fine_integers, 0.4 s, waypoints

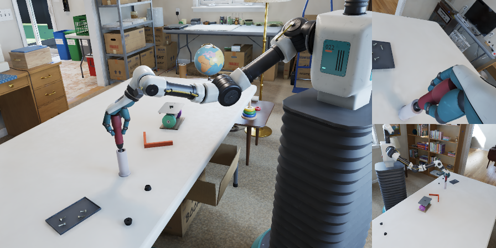R 652 -468 190, 7 1 -100, 86 -51 5, 22, tips 16 30 124, 23 66 126, 6 68 125, -10 43 56, -22 42 51. Base. Camera 1028 495 682, -52 -74 -43, -80 59 -4
65178,-46849,19012,27088,15458,1035,2206,1640,2967,12387,2342,6572,12569,593,6774,12466,-1031,4340,5623,-2174,4170,5097,0,0,0

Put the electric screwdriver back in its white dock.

65149,-46787,18771,27085,15443,1043,730,1648,5235,11588,2257,5981,12370,562,5274,11856,-1038,4340,5600,-2109,4093,5142,9,6,-1
